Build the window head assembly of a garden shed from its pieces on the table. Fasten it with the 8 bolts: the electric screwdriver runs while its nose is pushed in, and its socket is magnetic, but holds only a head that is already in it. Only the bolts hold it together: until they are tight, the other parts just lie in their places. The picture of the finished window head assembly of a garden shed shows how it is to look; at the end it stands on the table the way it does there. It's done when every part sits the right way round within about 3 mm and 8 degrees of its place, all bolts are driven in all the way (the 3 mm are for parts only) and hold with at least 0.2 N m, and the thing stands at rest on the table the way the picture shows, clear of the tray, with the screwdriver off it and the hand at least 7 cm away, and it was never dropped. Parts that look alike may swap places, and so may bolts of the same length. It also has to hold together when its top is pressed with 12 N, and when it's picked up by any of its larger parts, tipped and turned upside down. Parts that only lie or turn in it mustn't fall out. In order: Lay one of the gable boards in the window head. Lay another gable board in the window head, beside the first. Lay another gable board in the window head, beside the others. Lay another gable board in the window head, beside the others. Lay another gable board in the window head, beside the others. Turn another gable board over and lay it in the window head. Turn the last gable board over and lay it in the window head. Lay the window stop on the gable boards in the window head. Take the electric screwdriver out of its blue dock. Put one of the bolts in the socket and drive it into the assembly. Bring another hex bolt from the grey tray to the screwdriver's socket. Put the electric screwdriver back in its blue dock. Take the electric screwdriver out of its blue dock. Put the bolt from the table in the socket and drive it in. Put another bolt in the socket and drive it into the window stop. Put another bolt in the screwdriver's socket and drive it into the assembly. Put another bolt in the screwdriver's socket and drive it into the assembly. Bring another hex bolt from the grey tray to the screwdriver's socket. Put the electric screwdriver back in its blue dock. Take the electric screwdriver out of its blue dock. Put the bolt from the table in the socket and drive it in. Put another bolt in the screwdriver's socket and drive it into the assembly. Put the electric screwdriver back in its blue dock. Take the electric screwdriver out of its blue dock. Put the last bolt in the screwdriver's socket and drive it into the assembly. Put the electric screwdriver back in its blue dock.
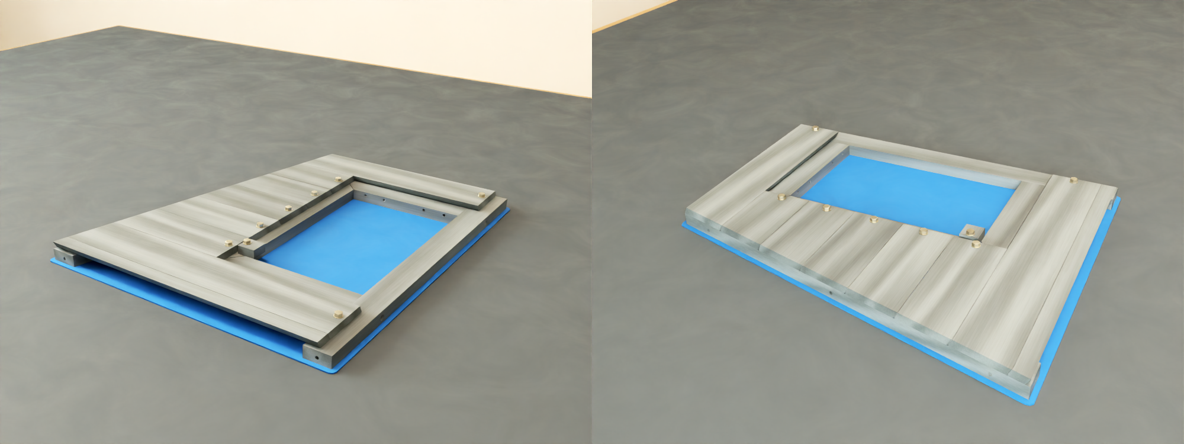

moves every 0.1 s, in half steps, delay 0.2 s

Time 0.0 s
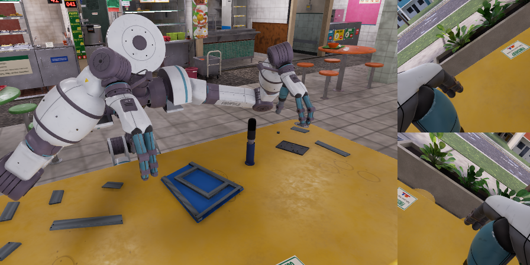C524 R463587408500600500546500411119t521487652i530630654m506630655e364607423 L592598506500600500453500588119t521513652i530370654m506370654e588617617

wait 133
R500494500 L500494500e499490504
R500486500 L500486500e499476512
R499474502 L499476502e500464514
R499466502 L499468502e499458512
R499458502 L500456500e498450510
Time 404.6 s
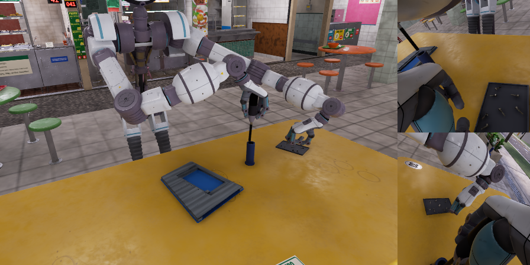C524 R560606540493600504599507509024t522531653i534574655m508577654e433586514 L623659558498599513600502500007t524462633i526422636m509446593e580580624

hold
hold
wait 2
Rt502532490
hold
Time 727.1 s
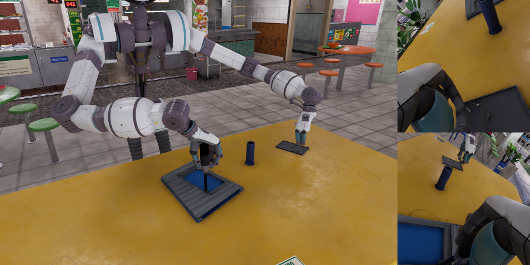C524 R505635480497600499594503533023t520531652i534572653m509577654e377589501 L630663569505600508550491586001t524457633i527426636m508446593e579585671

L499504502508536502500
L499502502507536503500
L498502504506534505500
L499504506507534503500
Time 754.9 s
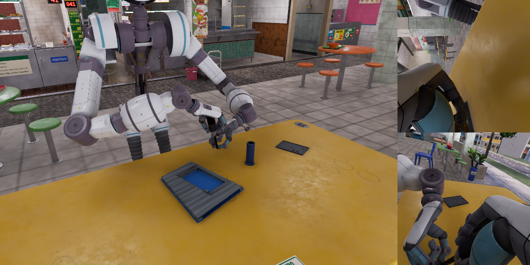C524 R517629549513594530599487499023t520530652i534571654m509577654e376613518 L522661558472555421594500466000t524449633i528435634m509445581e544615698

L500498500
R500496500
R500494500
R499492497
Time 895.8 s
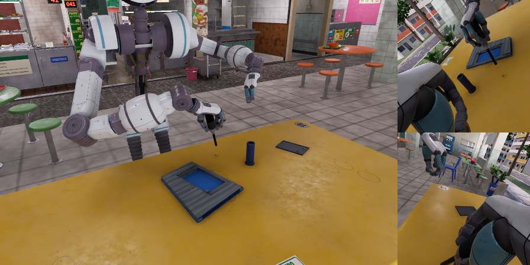C524 R516623546514594530595479522023t520531652i533571653m509577654e376609516 L573617614503599483514516598000t525449633i528435635m509445581e531566750

L549470532504464500500e469530505
R503478493496500498500 L553456527501464498500
L552466531502464501500
L552466531502464501500
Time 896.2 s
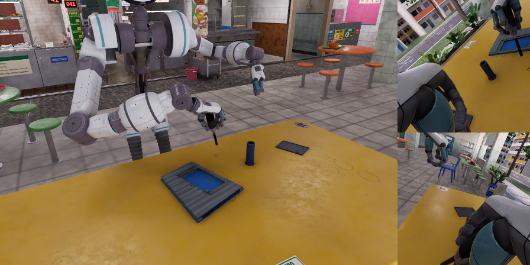C524 R516624547513594530595480522023t520531652i533571653m509577654e376611516 L584610621506599487487514598000t525449633i528435635m509445581e525570752

L552464531503464499500
L552466531503464499500
L548468529500464500500
L547468531500462500500
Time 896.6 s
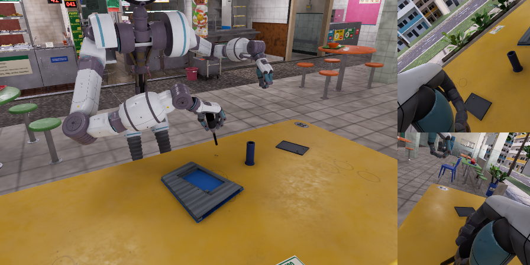C524 R516624547513595530595480522023t520531652i533571653m509577654e376611516 L596602628508599490461512591000t525449633i528435635m509445581e523570753

L546468533501462498500
L548468534501464498500
L547468536500464500500
L547470536500464500500
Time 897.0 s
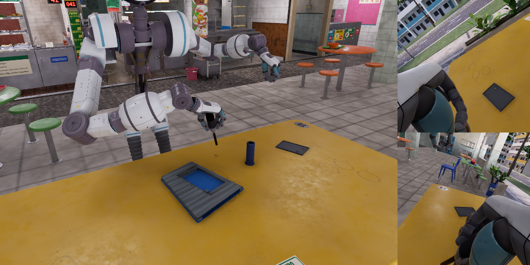C524 R516624547513595530595480522023t520531652i533571653m509577654e376611516 L606595636510599492437513576000t525449633i528435635m509445581e523570752

L546470537500464500500
L545472537500464500500
L543472536498464499500e513494495
Re500500500 L540474532499464497500
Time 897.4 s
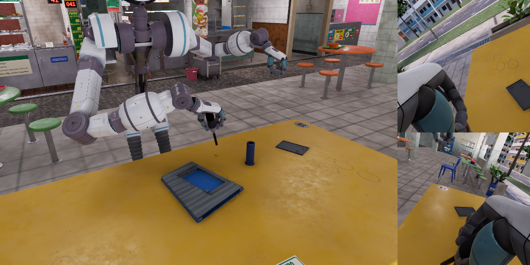C524 R516624547513595530595480522023t520531652i533571653m509577654e376611516 L617588644511599494418513556000t525449633i528435635m509445581e525571751

L533476529501470498500
L525476523500478500500
L515492516502486501500
L509492509
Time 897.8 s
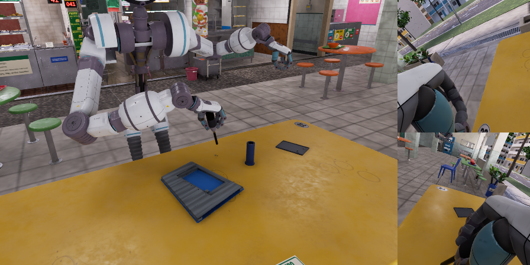C524 R516624547513595530595480522023t520531652i533571653m509577654e376611516 L624583650512599495408513536000t525449633i528435635m509445581e528569750

R498492499 L503496504501498498500
R499488502t504530491
R500470500
R503454499 L500500500
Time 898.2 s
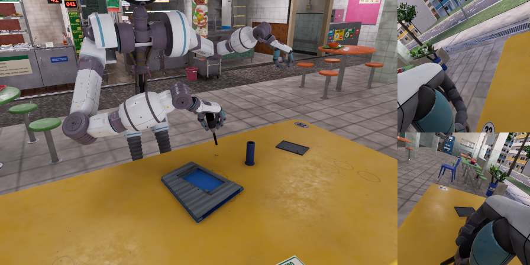C524 R516624547513595530595480522023t520531652i533571653m509577654e376611516 L625582651513599496407514533000t525449633i528435635m509445581e528569750

R520438490500500509500
R542428480500500520500
R564422477495500524500
R577426481493500523500
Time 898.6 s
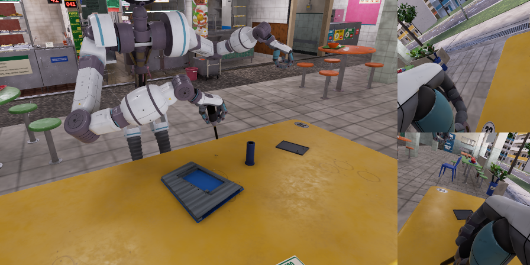C524 R520611545507595530597486522023t520531652i533571653m509577654e386603510 L625582651513599496407514533000t525449633i528435635m509445581e528569750

R584432491491502520500
R588438497486504516500
R590462502480506510500
R590492505475508506500
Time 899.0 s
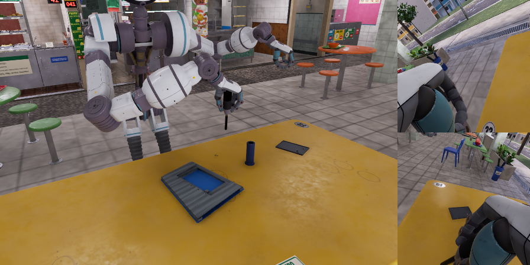C524 R537597542492597524598503521023t520531652i533571653m509577654e412587505 L625582651513599496407514533000t525449633i528435635m509445581e528569750

R582524505473510501500t503530491
R565538504471510495500
R546536502475508493500
R534520498482506491500e517494506
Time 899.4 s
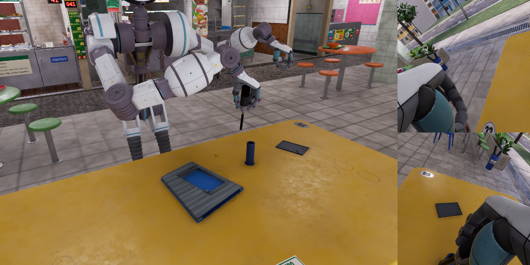C524 R554601542490599507599509514023t520531652i533571653m509577654e429579508 L625582651513599496407514533000t525449633i528435635m509445581e528569750

R522506499487506494500 L497498501
R512500497
R507500499
R502500501499500497500
